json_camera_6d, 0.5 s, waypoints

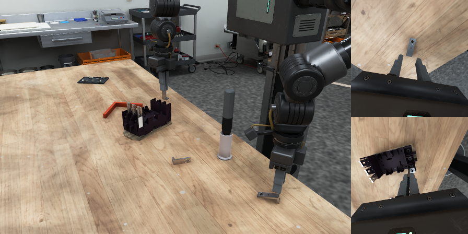R -43 -112 1086, 0 89 45, 66 -34 67, 4. L 263 167 741, 1 89 45, 48 -40 78, 34. Base. Camera 540, -1 -90 -44
{"right": {"position": [-0.043, -0.112, 1.086], "rotation": [-0.752, -0.298, 0.588, 0.659, -0.336, 0.673], "gripper": 0.004}, "left": {"position": [0.263, 0.167, 0.741], "rotation": [-0.877, -0.206, 0.434, 0.480, -0.396, 0.783], "gripper": 0.034}, "base": [0.000, 0.000, 0.000]}

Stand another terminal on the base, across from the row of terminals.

{"right": {"position": [-0.043, -0.102, 1.091], "rotation": [-0.752, -0.294, 0.590, 0.659, -0.331, 0.675], "gripper": 0.000}, "left": {"position": [0.263, 0.167, 0.741], "rotation": [-0.877, -0.206, 0.434, 0.480, -0.396, 0.783], "gripper": 0.034}, "base": [0.000, 0.000, 0.000]}
